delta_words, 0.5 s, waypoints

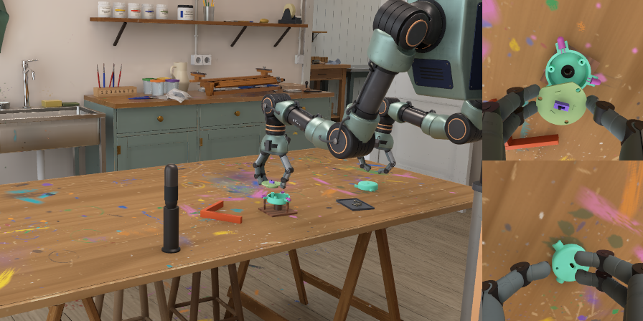R 480 483 2114, -13 99 5, -93 -13 35, 26, tips 0 -22 130, 12 21 131, -12 21 130. L 109 455 1825, -1 100 1, 80 1 -60, 55, tips 0 36 145, 12 -35 147, -12 -37 147. Base. Camera 553, 1 21 98, 100 -3 0

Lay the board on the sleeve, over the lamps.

R left 1 tipaway 0 open 1t500500500i500500500m500500500 L left 1 near 1 tipaway 0 close 15t500491499i500506499m500509499 B500473500
